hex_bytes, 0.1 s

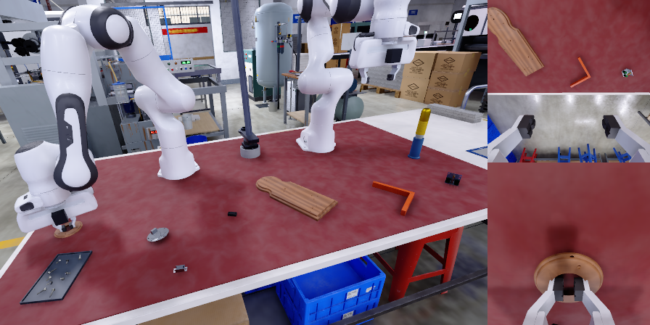R -603 506 625, 0 100 0, 82 0 57, 12. L 408 123 792, 0 100 0, 96 0 28, 80. Camera 519, -2 44 90, 100 6 0

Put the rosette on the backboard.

8008007DA800800800800800800800800800800000
